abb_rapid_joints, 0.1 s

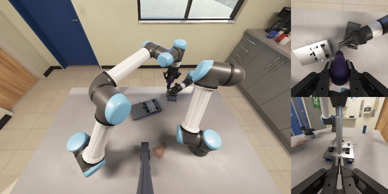R joints -15 33 101 60 46 12, 502 -229 867, -48 85 -20, 87 49 -1, 3. L joints 45 38 45 84 90 48, 491 -210 1069, 0 0 -100, 4 -100 0, 34. Camera -86 -1 1616, 60 -1 -80, -1 -100 0
T_ROB_R: MoveAbsJ [-15.4,32.8,101.0,60.1,46.3,11.5], vmax, fine, tool0;
T_ROB_R: g_MoveTo 2.9;
T_ROB_L: MoveAbsJ [45.5,37.8,45.1,83.5,89.8,47.8], vmax, fine, tool0;
T_ROB_L: g_MoveTo 33.9;

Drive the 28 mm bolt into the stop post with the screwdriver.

T_ROB_R: MoveAbsJ [-15.4,32.7,101.1,60.2,46.3,11.5], vmax, fine, tool0;
T_ROB_R: g_MoveTo 16.9;
T_ROB_L: MoveAbsJ [45.5,37.8,45.1,83.4,89.9,47.8], vmax, fine, tool0;
T_ROB_L: g_MoveTo 24.6;
